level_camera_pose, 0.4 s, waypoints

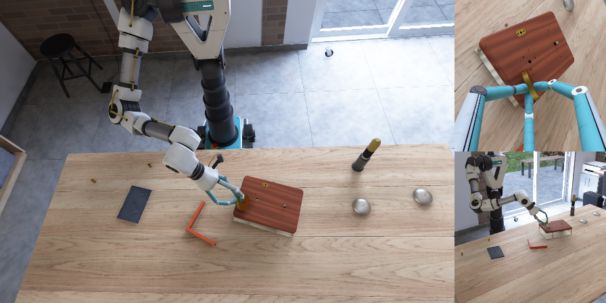R -40 929 329, 59 78 -18, 11 -31 -95, 3, tips 0 -7 197, 10 6 199, -5 0 197. Base. Camera 1808, -8 86 50, 100 9 0
R490732332559578482511469405003t500500500i500500500m500500500 B500500500

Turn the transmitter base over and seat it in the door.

R494725331521598493527488405000t500507497i485491494m511497495
